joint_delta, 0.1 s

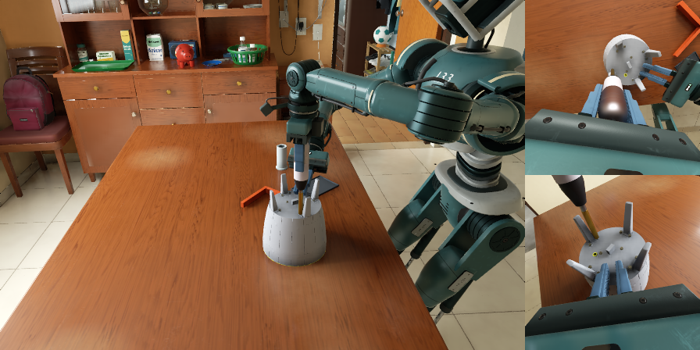R joints 62 29 -82 104 -123 35 10, 472 76 156, 32 76 -56, 92 -38 1, 13. L joints 109 38 -100 93 -75 92 32, 483 175 292, 0 0 -100, -38 -93 0, 36. Torso joints 393. Base. Camera 595 1004 716, -2 -88 -48, -100 3 -3

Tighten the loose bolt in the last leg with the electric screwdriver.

R500498497496501503499500 L495502499500500496497465 B500500500
